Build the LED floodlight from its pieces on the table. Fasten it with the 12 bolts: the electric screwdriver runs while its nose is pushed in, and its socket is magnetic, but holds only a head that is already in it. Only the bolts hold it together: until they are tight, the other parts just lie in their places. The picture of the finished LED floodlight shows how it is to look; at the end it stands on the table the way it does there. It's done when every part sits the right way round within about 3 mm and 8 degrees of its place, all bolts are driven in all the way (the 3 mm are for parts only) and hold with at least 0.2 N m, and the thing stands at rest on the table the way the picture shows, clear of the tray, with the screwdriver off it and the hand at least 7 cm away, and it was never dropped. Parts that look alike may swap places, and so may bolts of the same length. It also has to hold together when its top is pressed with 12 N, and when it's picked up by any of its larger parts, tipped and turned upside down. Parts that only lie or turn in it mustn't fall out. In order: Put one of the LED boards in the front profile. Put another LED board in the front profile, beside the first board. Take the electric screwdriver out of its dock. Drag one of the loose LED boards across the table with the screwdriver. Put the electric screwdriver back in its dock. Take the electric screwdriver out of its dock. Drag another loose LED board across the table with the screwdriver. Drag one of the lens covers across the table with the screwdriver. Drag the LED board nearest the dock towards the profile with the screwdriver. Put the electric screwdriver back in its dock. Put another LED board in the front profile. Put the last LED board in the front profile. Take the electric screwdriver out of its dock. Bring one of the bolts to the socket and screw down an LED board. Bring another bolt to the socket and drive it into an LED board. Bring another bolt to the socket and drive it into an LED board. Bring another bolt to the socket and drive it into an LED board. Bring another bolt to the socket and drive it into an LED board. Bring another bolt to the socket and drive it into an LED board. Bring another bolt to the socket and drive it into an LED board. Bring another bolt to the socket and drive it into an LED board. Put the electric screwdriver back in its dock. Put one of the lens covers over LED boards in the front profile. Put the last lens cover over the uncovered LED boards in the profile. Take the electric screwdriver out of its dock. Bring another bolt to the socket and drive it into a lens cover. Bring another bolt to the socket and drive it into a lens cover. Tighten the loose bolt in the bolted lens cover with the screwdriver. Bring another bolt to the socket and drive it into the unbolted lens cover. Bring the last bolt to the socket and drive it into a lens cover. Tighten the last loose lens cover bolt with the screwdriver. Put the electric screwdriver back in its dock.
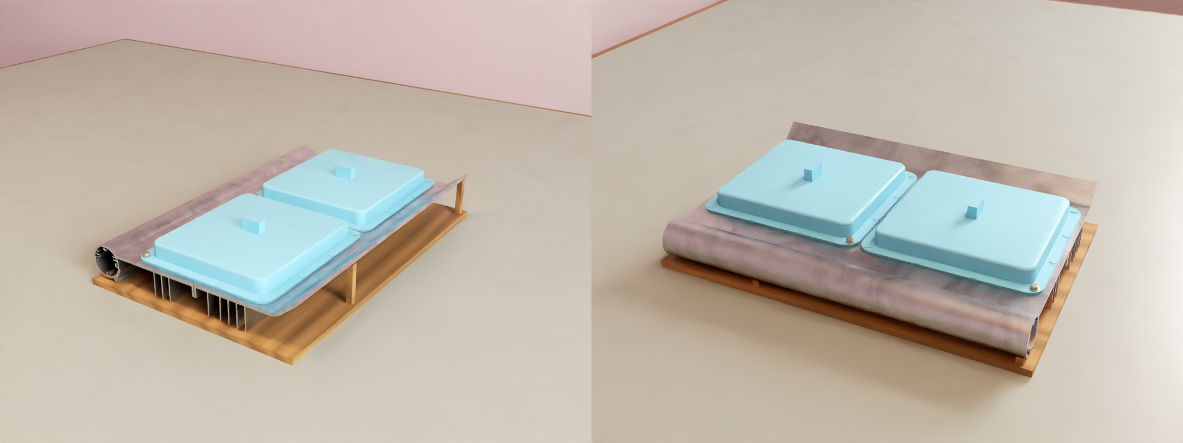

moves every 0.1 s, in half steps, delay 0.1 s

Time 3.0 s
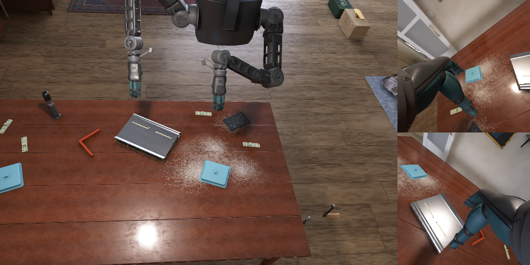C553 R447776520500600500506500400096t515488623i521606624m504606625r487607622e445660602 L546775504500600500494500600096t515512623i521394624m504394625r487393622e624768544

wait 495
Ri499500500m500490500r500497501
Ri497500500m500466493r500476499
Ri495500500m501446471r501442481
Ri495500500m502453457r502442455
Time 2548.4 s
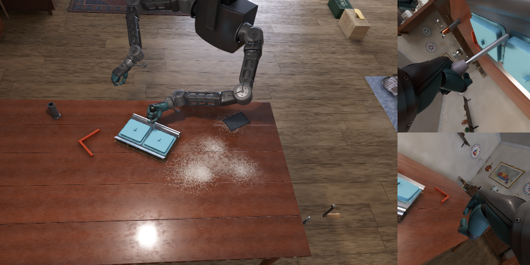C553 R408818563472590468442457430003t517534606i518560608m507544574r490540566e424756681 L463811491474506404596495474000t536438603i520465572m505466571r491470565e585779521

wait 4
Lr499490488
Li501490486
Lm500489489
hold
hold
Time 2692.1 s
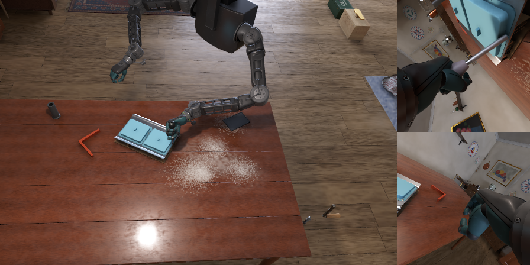C553 R406817567472591468440458432003t517534606i518560608m506543574r490540566e426760688 L492814467491507401599495491000t536437603i519465572m505466571r491469565e606778519

hold
hold
hold
hold
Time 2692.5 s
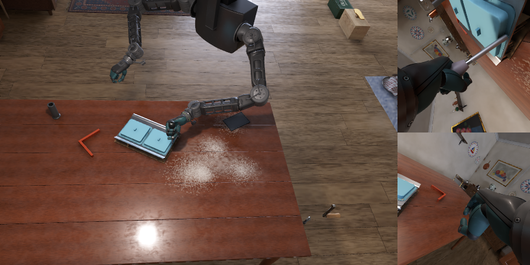C553 R406817567472591468440458432003t517534606i518560608m506543574r490540566e426760688 L492814467491507401599495491000t536437603i520465572m505466571r491469565e606778519

Lm501490489
Lr499490487
hold
hold
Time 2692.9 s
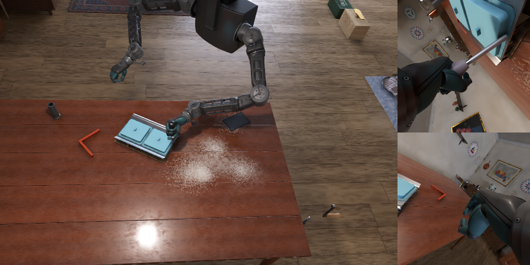C553 R406817567472591468440458432003t517534606i518560608m506543574r490540566e426760688 L492814467491507401599495491000t536437603i520465571m506466570r491469565e606778519

hold
L501500502
L502490504
L502480504m500489489
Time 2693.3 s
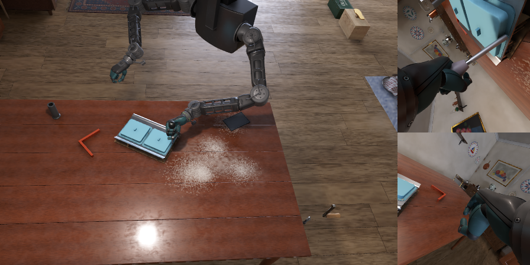C553 R406817567472591468440458432003t517534606i518560608m506543574r490540566e426760688 L492813467491507401599495491000t536437603i520465571m506466570r491469565e607778519

L499470503
L492456502498502501500
L485446506500506500500m499489490
L468454522502508499500e488482491
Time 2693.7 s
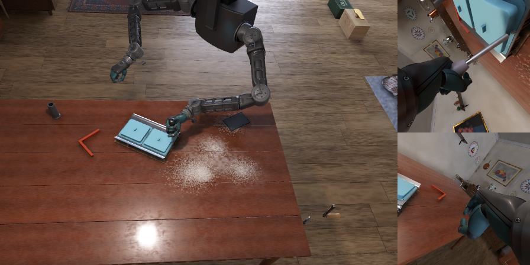C553 R406817568472591468440458432003t517534606i518560608m506543574r490540566e426760688 L492808468491506401599495491000t536437603i520465571m506466570r491469565e607776518

L448474542501510502500
L428494557501512502500
L420500559500514500500e442512502
L421498556502514499500
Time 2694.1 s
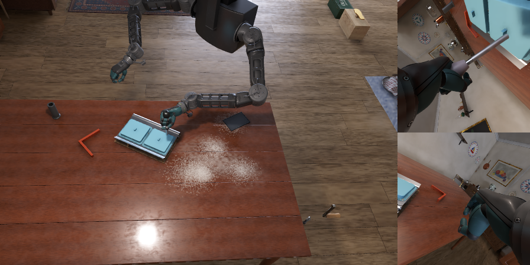C553 R406817568472591468440458432003t517534606i518560608m506543574r490540566e426760688 L481802476483506402598495483000t536437603i520465571m505466570r491469565e601776517

L425498554503512501500
L435504551501512502500
L451512540500510500500i501491485e460508510
L472522524
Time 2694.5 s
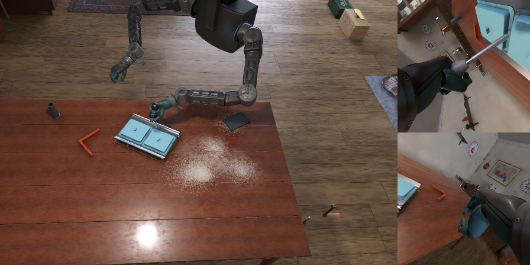C553 R406817568472591468440458432003t517534606i518560608m506543574r490540566e426760688 L464803489473505404596495473000t536437603i520465571m505466570r491469565e587779520

L489530508
L499532503
hold
hold
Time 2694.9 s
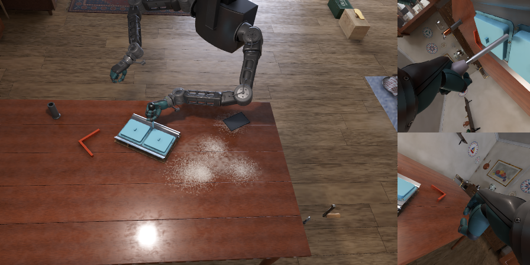C553 R406817568472591468440458432003t517534606i518560608m506543574r490540566e426760688 L462809491472505404596495472000t536437603i519465571m505466570r491469565e585782521

hold
Li502491486m500489489
hold
hold
hold
Lr500490488
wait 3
Lr499490488
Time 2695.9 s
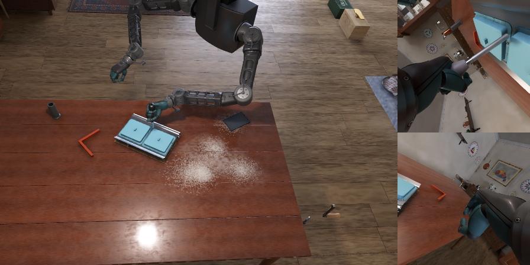C553 R406817568472591468440458432003t517534606i518560608m506543574r490540566e426760688 L461808491472505404596495472000t536437603i519465571m506466570r491469565e586781521

hold
Lm500489490
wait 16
Lr499490488
hold
hold
hold
hold
Li501491486
hold
hold
hold
L500500500
L500504500
L498510501
L499512503
L499510503
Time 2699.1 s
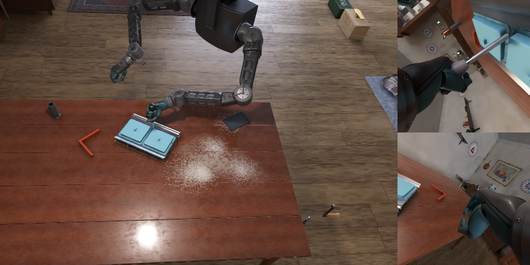C553 R406817568472591468440458432003t517534606i518560608m506543574r490540566e426760688 L461810491472505404596495472000t536437603i519465571m506466570r491469565e585782522

L501506502
hold
L501502502
hold
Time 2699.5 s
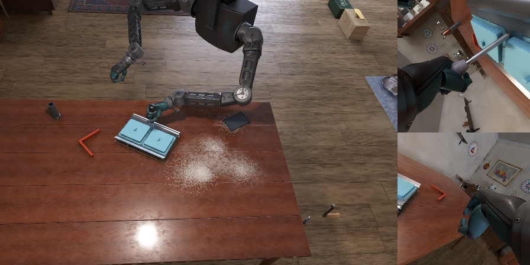C553 R406817568472591468440458432003t517534606i518560608m506543574r490540566e426760688 L462811492472505404596495472000t536437603i519465571m506466570r491469565e585783522

L500502500
hold
L500502500
Li502491486
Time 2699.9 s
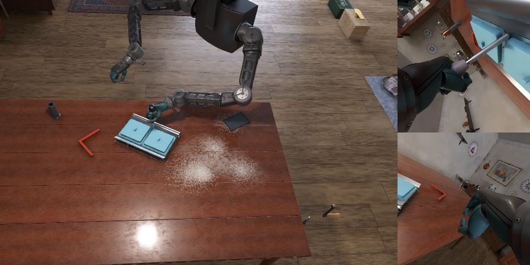C553 R406817568472591468440458432003t517534606i518560608m506543574r490540566e426760688 L462812492472505404596495472000t536437603i519465571m506466570r491469565e585783522

L500500500
hold
hold
hold
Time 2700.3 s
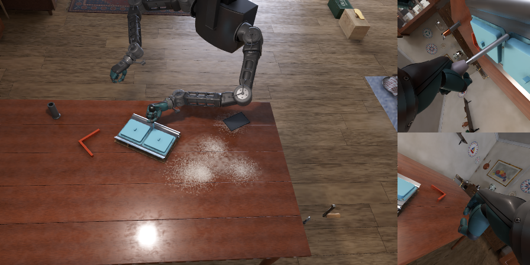C553 R406817568472591468440458432003t517534606i518560608m506543574r490540566e426760688 L462812492472506404596495472000t536437603i520465571m506466570r491469565e585783522

hold
hold
hold
hold
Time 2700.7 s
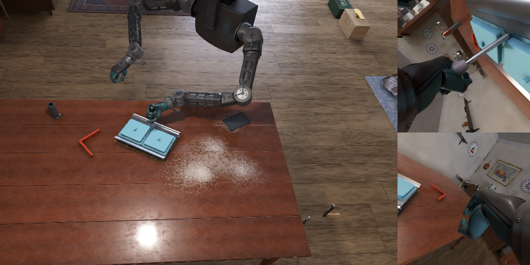C553 R406817568472591468440458432003t517534606i518560608m506543574r490540566e426760688 L462812492472506404596495472000t536437603i520465571m506466570r491469565e585783522

hold
hold
L501500502
hold
hold
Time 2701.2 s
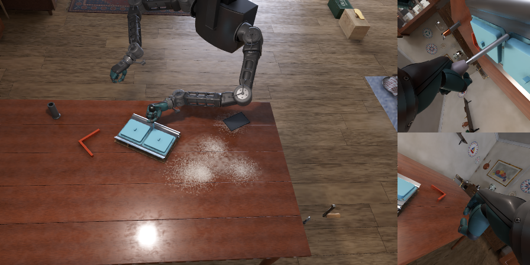C553 R406817568472591468440458432003t517534606i518560608m506543574r490540566e426760688 L462812492472506404596495472000t536437603i520465571m506466570r491469565e585783522

L502502499
L503502496r499490489
hold
hold
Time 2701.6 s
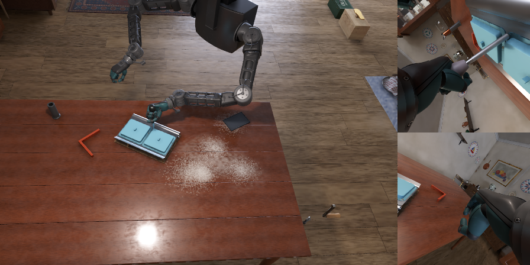C553 R406817568472591468440458432003t517534606i518560608m506543574r490540566e426760688 L462812492472506404596495472000t536437603i520465571m506466570r491469565e586783522

L503500501
L504500503r499490488
L503500505
L499500507
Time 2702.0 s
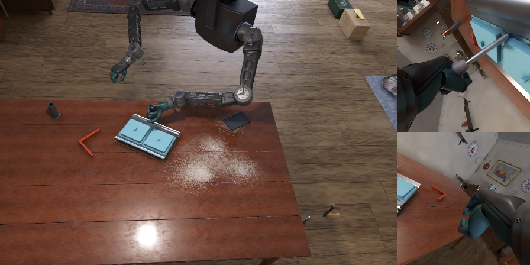C553 R406817568472591468440458432003t517534606i518560608m506543574r490540566e426760688 L462812492472506404596495472000t536437603i520465571m506466570r491469565e586783522

L495500507
L493502504
L493502499
L494502494
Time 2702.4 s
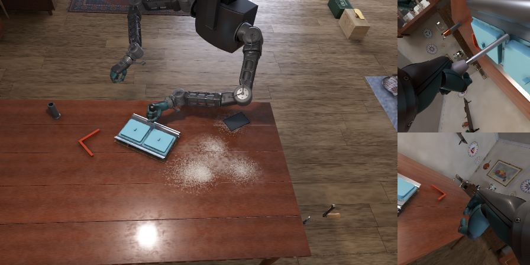C553 R406817568472591468440458432003t517534606i518560608m506543574r490540566e426760688 L462812493472506404596495472000t536437603i520465571m505466570r491469565e585783522

L496502493
L501500493500500500500
L505500493
L508500493
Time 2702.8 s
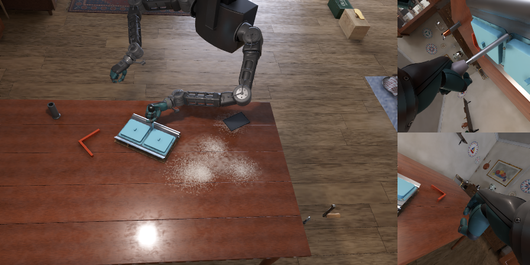C553 R406817568472591468440458432003t517534606i518560608m506543574r490540566e426760688 L461812492472507404596495472000t536437603i520465571m505466570r491469565e585783522

L509500500
L508500502
L506500503
L499500503i501491485m500490489
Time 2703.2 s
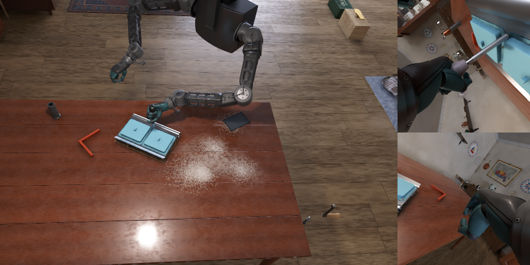C553 R406817568472591468440458432003t517534606i518560608m506543574r490540566e426760688 L462812491472506404596496472000t536437603i520465571m506466571r491469565e586783522

L495502503
hold
hold
hold
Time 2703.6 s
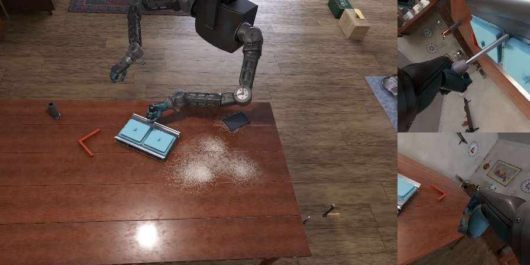C553 R406817567472591468440458432003t517534606i518560608m506543574r490540566e426760688 L462812492473506404596495472000t536437603i519465571m506466570r491469565e586783522

hold
hold
hold
hold
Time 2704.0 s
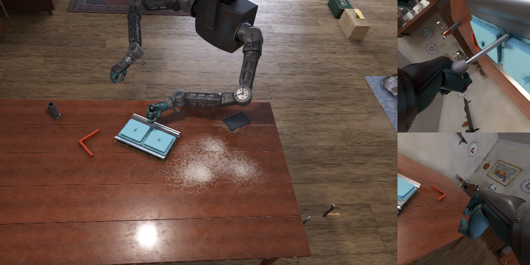C553 R406817567472591468440458432003t517534606i518560608m506543574r490540566e426760688 L462812492472506404596495472000t536437603i519465571m506466570r491469565e586783522

hold
hold
L500502500
L500504500r500490488
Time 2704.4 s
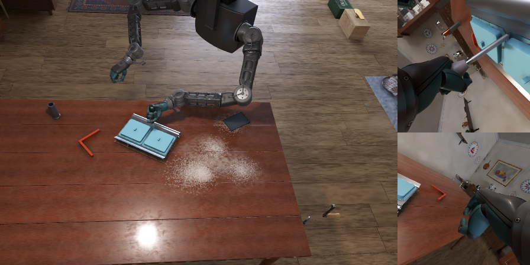C553 R406817567472591468440458432003t517534606i518560608m506543574r490540566e426760688 L462812492472506404596495472000t536437603i519465571m506466570r491469565e586783522

L502506499
L502508499m499489490
hold
L503508501
